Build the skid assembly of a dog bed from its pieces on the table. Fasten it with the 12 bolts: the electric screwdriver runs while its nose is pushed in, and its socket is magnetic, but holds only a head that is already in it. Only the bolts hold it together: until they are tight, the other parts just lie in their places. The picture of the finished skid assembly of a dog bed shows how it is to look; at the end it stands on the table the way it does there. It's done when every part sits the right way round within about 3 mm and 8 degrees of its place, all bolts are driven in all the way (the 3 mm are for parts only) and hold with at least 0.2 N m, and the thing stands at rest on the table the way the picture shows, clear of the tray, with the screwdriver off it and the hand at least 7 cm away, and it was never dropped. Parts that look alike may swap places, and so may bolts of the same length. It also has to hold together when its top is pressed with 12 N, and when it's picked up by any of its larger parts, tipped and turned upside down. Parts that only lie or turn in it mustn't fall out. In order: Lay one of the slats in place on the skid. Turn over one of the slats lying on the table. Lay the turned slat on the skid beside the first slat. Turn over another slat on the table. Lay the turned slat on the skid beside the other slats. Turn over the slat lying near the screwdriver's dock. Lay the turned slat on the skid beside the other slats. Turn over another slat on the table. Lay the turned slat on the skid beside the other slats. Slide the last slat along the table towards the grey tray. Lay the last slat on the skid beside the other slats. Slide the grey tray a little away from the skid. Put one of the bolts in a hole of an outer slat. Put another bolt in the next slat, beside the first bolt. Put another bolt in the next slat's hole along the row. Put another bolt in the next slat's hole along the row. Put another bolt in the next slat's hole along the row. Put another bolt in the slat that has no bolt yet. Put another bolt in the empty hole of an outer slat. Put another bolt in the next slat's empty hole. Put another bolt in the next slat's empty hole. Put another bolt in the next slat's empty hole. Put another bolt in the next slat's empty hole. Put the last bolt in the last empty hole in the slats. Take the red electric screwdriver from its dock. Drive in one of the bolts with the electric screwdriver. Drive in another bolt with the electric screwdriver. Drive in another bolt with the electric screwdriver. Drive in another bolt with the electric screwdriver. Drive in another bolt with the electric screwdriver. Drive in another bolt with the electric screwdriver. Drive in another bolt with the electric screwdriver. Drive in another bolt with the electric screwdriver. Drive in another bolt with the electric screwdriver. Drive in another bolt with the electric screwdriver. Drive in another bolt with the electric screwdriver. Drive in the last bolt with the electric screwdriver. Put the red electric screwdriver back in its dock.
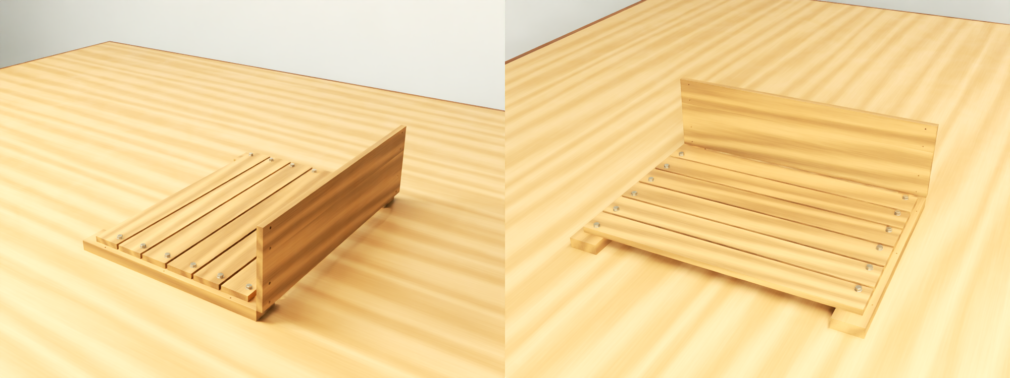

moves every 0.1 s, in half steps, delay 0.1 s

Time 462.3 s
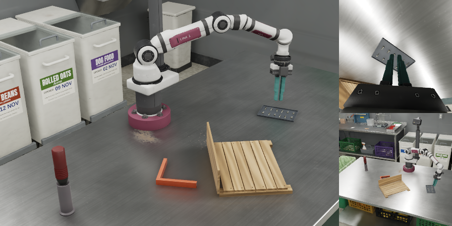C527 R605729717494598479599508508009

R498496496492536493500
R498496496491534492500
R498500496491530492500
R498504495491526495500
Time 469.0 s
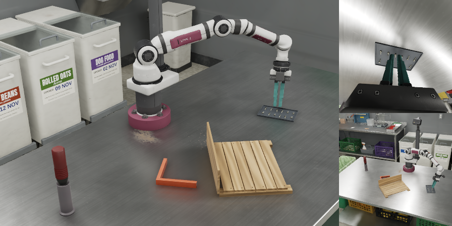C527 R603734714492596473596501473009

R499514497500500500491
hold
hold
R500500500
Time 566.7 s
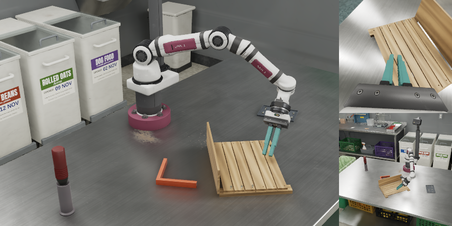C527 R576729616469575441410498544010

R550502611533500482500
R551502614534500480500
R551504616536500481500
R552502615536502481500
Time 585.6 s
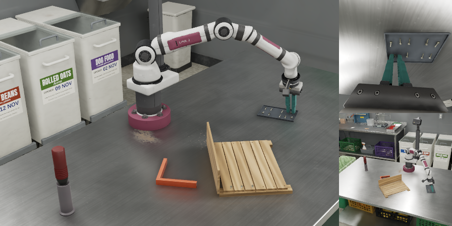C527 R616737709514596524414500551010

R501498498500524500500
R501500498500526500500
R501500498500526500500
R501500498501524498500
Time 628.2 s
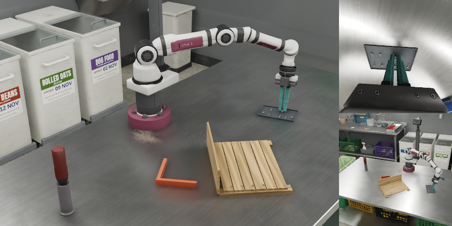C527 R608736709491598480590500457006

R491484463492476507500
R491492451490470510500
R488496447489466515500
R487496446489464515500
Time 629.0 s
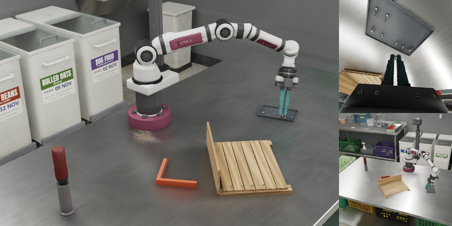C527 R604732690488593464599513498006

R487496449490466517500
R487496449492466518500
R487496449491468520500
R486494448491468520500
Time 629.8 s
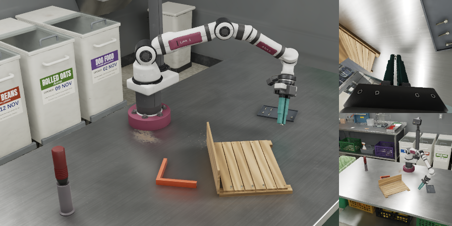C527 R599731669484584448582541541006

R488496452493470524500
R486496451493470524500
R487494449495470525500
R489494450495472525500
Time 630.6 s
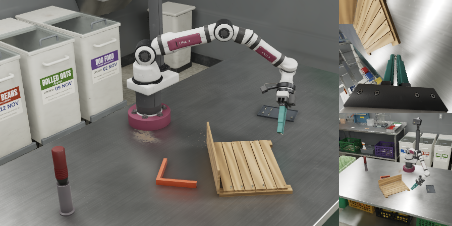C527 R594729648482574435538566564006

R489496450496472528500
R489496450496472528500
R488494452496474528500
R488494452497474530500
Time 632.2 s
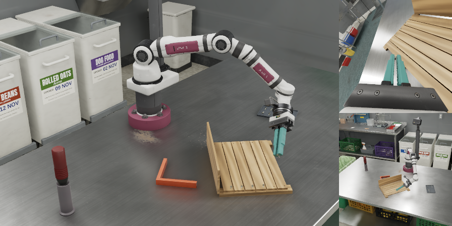C527 R583727607480553417432553551006

R488494447497480533500
R488496447497480533500
R487496449497480533500
R489496450497480533500
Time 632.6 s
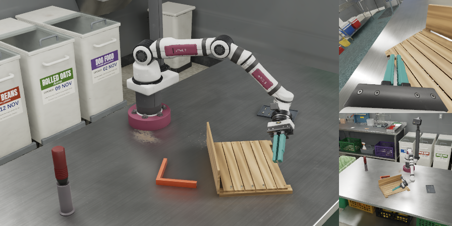C527 R580726596480547414415535539006

R488496452497482533500
R486498451497484533500
R486500451497484533500
R486508455500486528500
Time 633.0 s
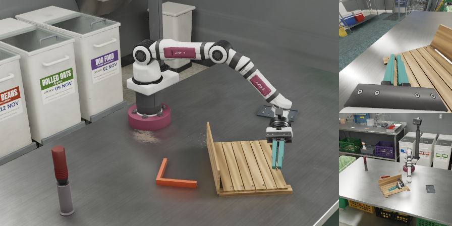C527 R578725587480542411405515529006

R489518462500490521500
R492524470500494512500
R495524481
R499516490
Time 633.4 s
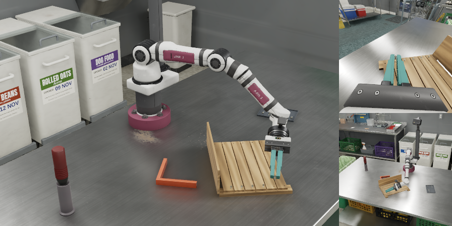C527 R575729578480539410402500521006

hold
R500502500
hold
hold
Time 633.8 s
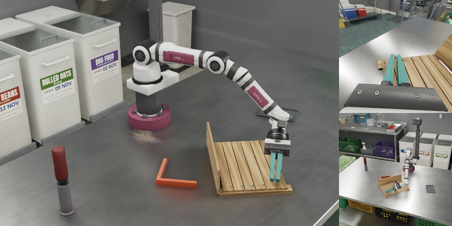C527 R575730577481539410402500521006

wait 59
R500504500503500499500
R498508499505500498500
R498508499505500498500
R500506500
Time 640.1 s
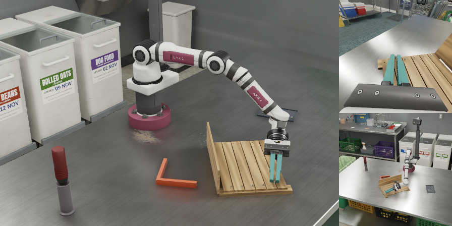C527 R574731577481541411402500521006

R500506500
R500506500
R500506500
R500506500
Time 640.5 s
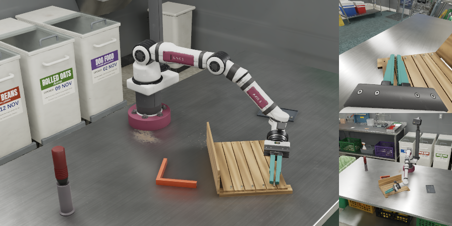C527 R574733577481542411402500521006

R500506500
R500506500
hold
hold
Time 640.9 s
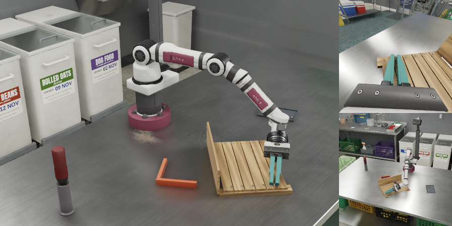C527 R574734577481541411402500521006

hold
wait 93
R500500500501500498515
R500500500500500500504
hold
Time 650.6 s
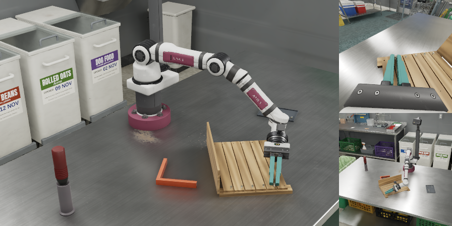C527 R574734577481542411402501521007

R501490507500502500500
R504472518499502497500
R509470533500506488500
R513480542501512478500
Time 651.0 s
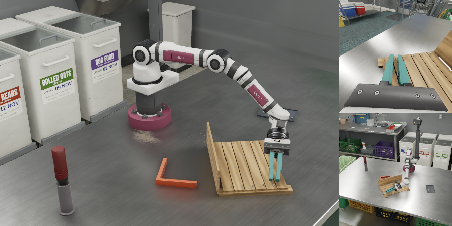C527 R575730580481542411402502522010

R515492547502516469500
R516496548502518464500
R516498548502520464500
R514498552504520465500
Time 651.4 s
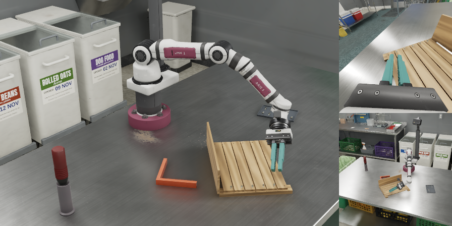C527 R579729589481547414409524533010

R513498551503520467500
R513500551503522467500
R513500551503522467500
R513500551503522467500
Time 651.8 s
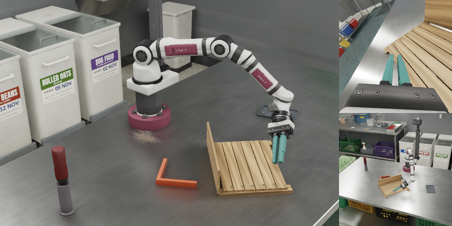C527 R582729600481553417423544546010

R514500549503522467500
R512500548503524467500
R514500549503524467500
R514500549503524470500
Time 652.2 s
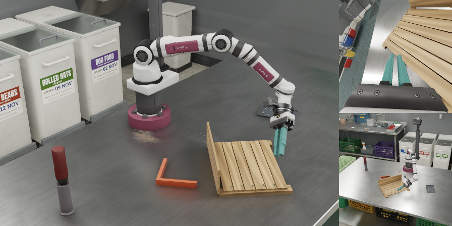C527 R585728611481558421444560558010

R513500551503524470500
R514500549503524470500
R514502549502524469500
R514502549503526470500
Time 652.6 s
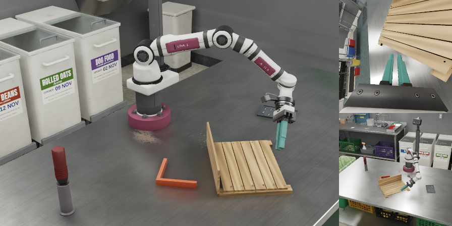C527 R588728621481564425470569566010

R513500551503526470500
R512500548503526470500
R512500548504526472500
R512500548504528472500
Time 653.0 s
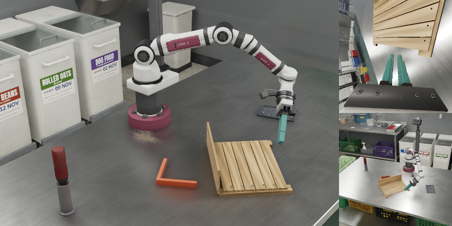C527 R591728632482569430499571570010

R514500549505528471500
R514500549505528471500
R514502549504528472500
R514500549505528475500
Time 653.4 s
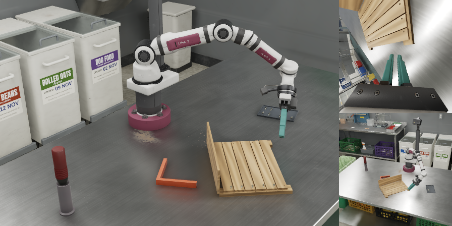C527 R594728642483574435527567569010

R514500549506530473500
R515500550506530473500
R514500549505530475500
R514500549507530476500
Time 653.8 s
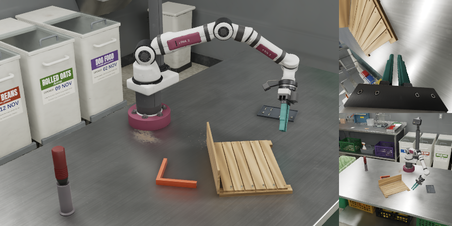C527 R597728652484579441554557562010

R514500549508530474500
R513502551507530476500
R514502552508532477500
R515502550508532477500
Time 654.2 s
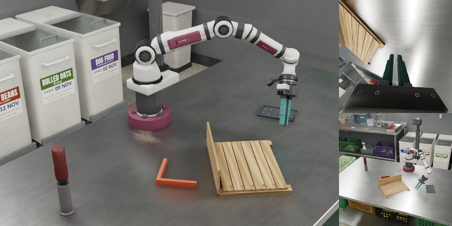C527 R600728663486584448575543550010

R514500549507532479500
R514500549509532480500
R514500549509534480500
R513498551509534480500
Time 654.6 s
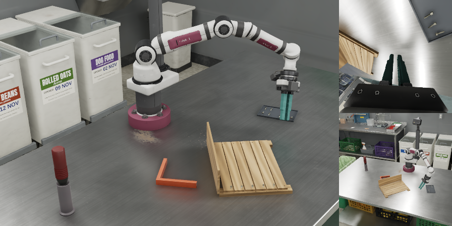C527 R603728673488589456591528532010

R513498551511532481500
R514500552510534483500
R514500552512534484500
R514500552512534484500
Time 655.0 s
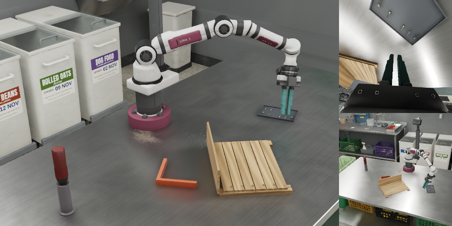C527 R605727684490593464599514509010

R515498550512534484500
R514500552511536485500
R513502551512534486500
R511504545511530488500
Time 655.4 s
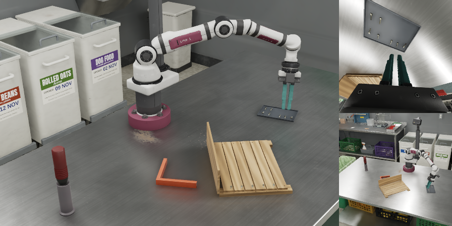C527 R608727694492596473599504484010

R508512530509522492500
R503526511505512496500
R500524500
R499512497
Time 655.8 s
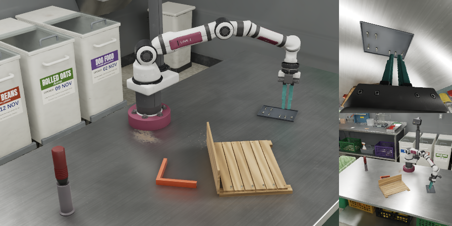C527 R609731699494598479596500471010

hold
R500500500
hold
hold
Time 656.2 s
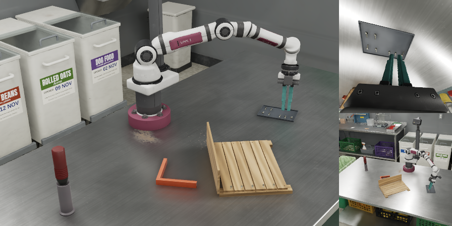C527 R609732699494598479596500471010

hold
hold
hold
hold
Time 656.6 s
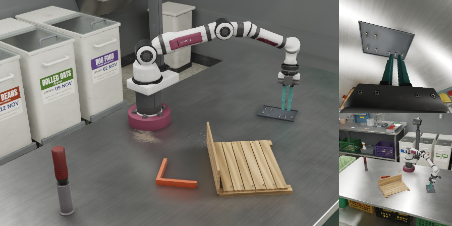C527 R609732699494598479596500471010

hold
hold
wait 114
R501504498
R499510497
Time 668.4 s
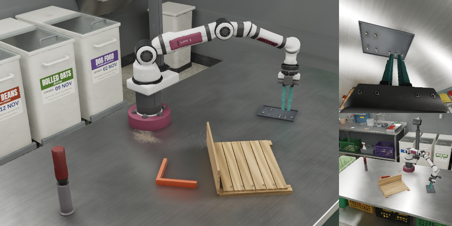C527 R609732699494598479596500471010

R500516496
R498520495500498500500
R498522495
R498522496
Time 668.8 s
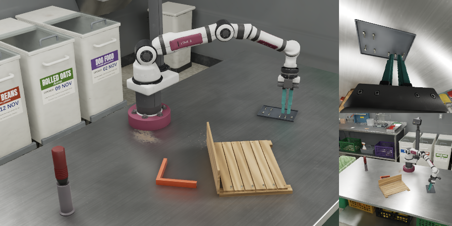C527 R609735698494598479596500472010

R501516498
R501512498500500500490
hold
hold
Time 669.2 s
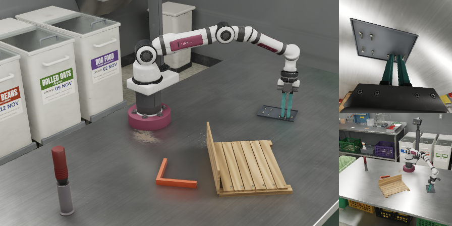C527 R609738698494598479596500472010

hold
hold
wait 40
R500492500
R499476497
